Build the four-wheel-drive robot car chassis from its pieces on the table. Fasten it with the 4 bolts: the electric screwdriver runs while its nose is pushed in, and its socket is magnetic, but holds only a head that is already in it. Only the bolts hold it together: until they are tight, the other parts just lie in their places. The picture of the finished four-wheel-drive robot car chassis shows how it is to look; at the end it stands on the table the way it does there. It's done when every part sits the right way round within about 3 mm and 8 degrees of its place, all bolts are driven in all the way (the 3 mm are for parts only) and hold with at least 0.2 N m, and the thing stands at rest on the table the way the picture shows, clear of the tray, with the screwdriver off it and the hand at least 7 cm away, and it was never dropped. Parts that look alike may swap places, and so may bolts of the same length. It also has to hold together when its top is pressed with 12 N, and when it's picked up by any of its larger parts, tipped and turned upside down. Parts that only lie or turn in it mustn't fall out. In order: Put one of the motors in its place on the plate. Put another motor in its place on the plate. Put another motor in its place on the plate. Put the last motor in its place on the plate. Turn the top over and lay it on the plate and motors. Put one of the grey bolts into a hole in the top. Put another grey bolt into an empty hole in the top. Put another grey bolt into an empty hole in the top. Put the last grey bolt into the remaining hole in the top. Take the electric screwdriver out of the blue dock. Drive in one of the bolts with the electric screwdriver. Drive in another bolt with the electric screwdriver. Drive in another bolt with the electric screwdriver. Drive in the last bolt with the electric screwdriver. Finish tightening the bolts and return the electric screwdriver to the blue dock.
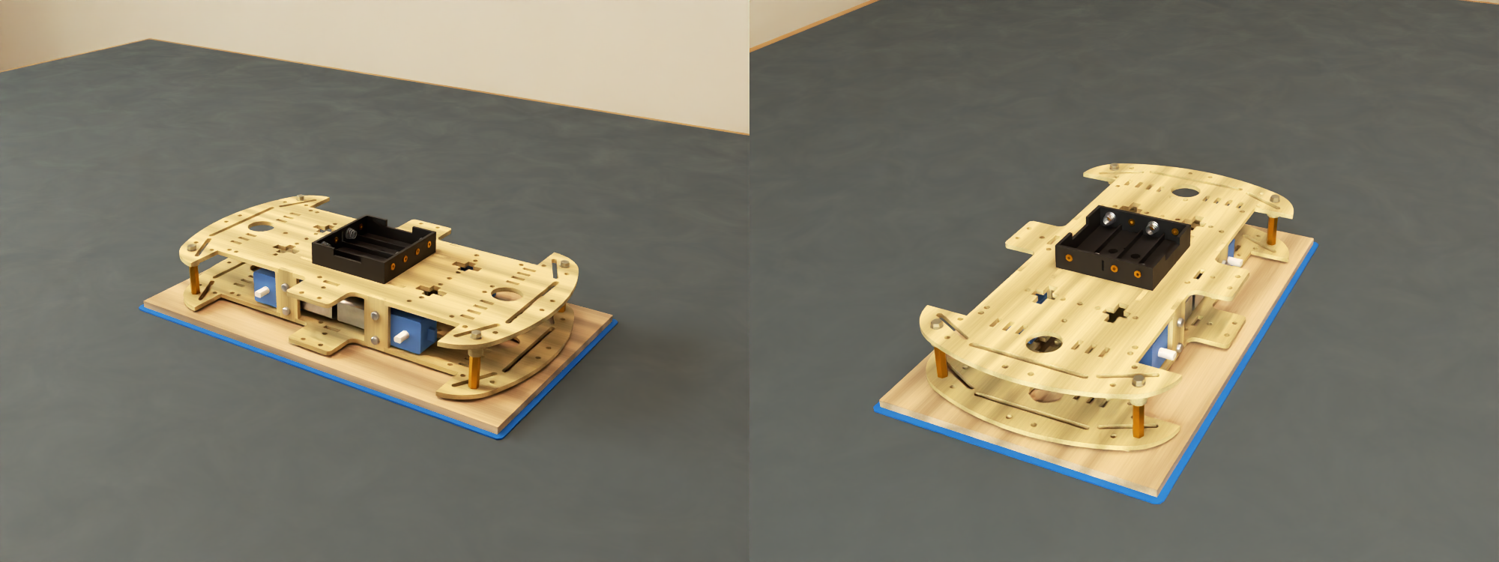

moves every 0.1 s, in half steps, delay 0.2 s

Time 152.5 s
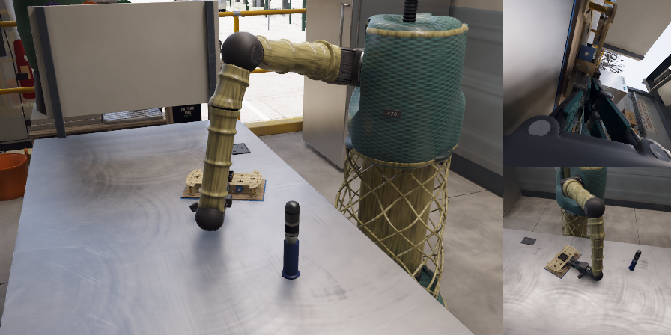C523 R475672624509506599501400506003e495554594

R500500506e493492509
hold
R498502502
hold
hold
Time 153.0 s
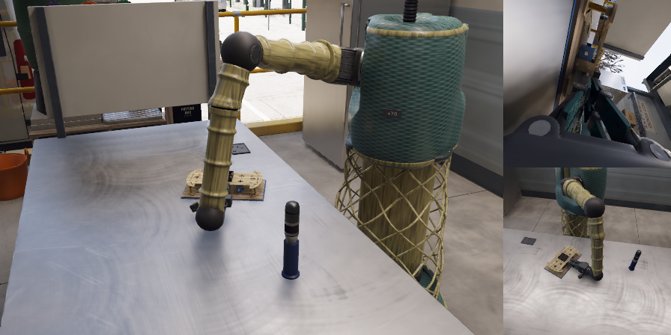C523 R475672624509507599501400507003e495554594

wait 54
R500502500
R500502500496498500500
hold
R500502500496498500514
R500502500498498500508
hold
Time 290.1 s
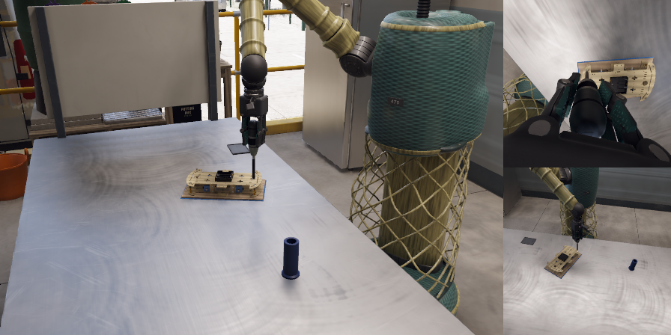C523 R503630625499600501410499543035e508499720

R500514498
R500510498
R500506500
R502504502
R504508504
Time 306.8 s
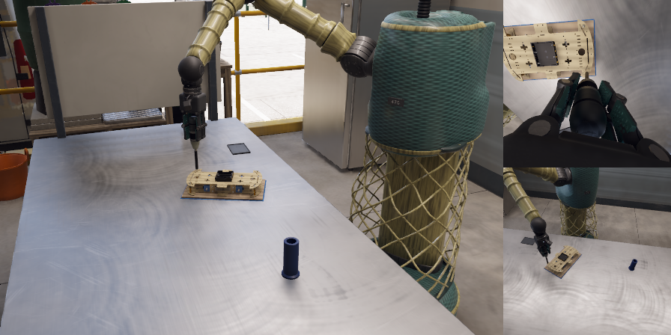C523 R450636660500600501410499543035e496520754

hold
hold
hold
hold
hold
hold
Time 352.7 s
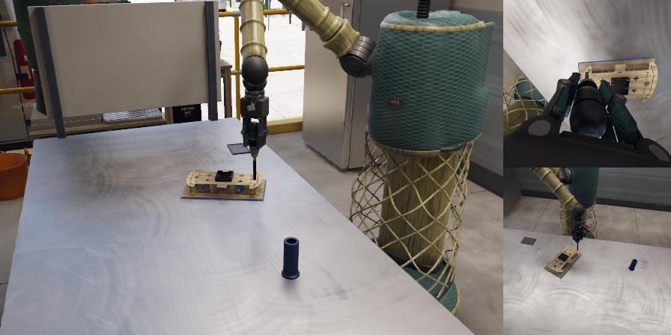C523 R503631625499600500410499543035e508499720

R500514500
R500512502
R502510500
R502506500
R502502500
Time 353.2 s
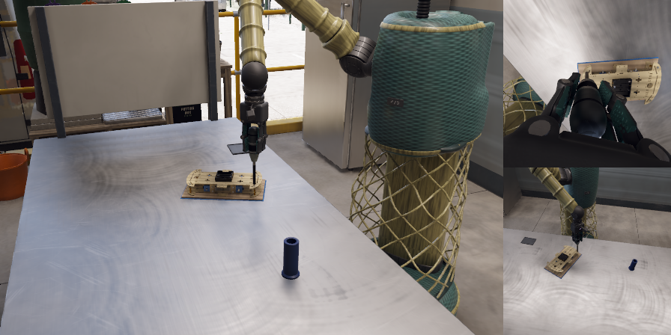C523 R503635626499600500410499543035e507501719

R502500500
R502502500
R500506500
R500508500
R498510502
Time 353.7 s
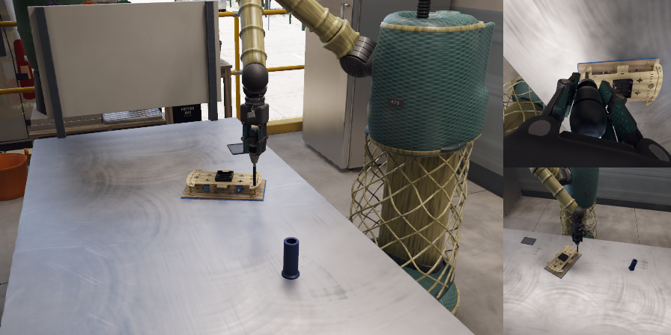C523 R503636626499600500410499543035e507501718

R498510502
R500510500
R500510500
hold
hold
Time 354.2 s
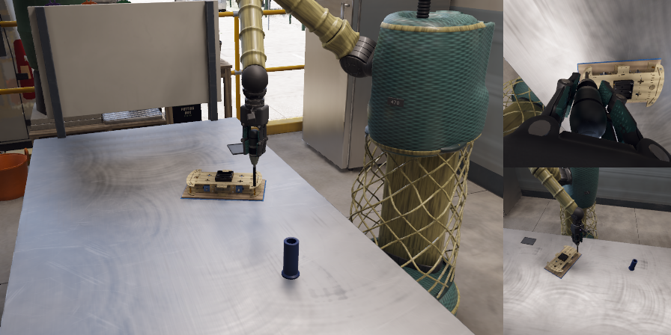C523 R503638626499600500409499542035e506502718

hold
hold
hold
R500506500
R500502500
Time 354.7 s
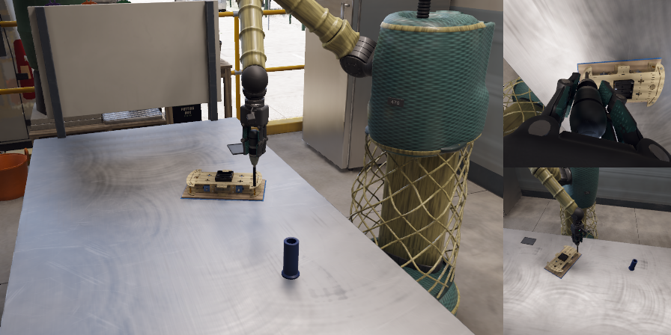C523 R503638626499600500410499543035e506502717

R502494500
R502480500
R502470500e503492516
R502476500
R502490500
hold
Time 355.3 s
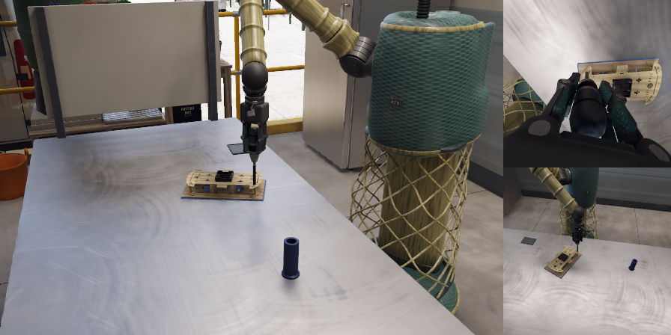C523 R503634626499600500410499543035e507501719

hold
hold
hold
hold
hold
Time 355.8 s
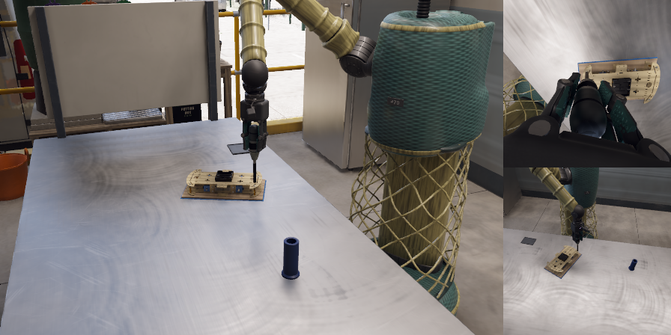C523 R503633626499600500410499543035e507501720

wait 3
R496486500
R484470501
R458464503
R430468506e485514533
R410478507
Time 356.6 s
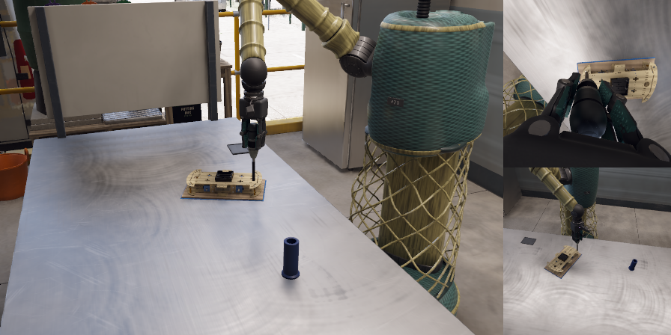C523 R502631626499600500410499543035e507500721

R398484506
R392490507e475534518
R390494509
R395502511
R400506510e478534504
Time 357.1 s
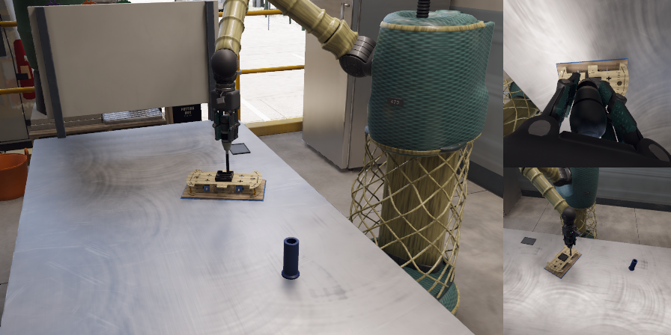C523 R478625628500600500410500543035e502507729

R416510509
R430510506
R450512502
R470516498
R486512499
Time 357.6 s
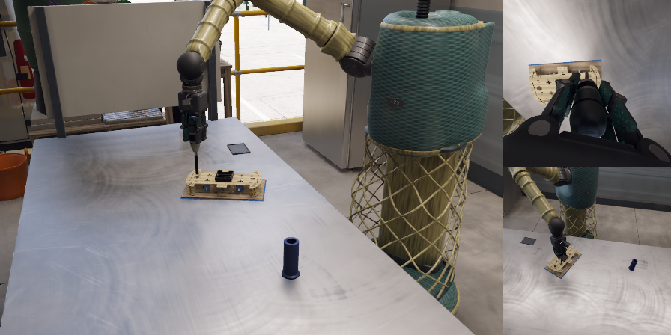C523 R452628631500600500410500543035e496516729

hold
R502496500
hold
hold
hold
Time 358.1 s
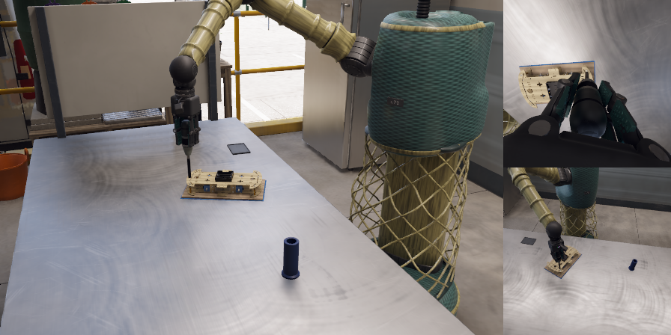C523 R448631631499600500410499543035e494518727

hold
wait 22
R502498500
R502504500e496506502
R500510500
R500512500
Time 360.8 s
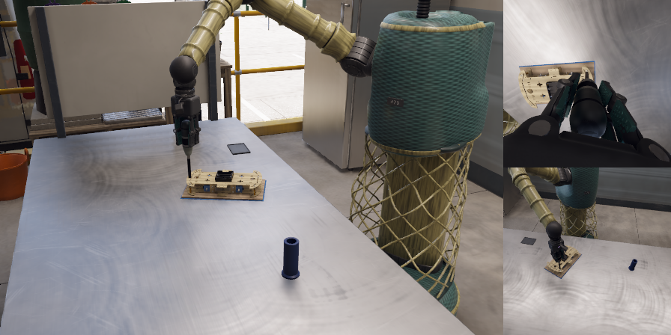C523 R448631631499600500410499543035e494518727

R502514500
R502512500
R502508500
R502504500
R502502500
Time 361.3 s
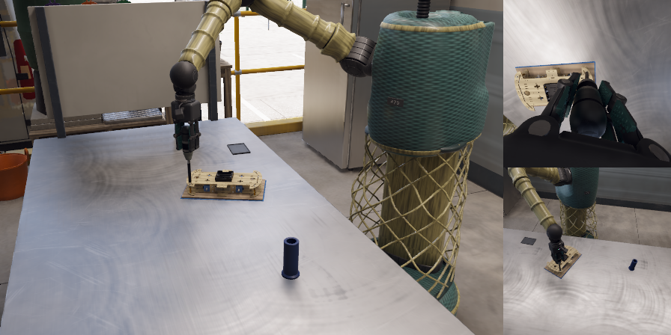C523 R448635630499600500410499543035e493520726

R502500500
R502502500
R502504500
R502508500
R502510500
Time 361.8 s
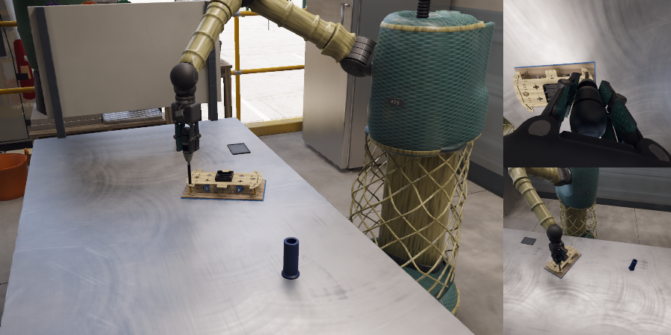C523 R448636631499600500410499543035e493520726

R500510498
R500512498
R500514500
R502512500
hold
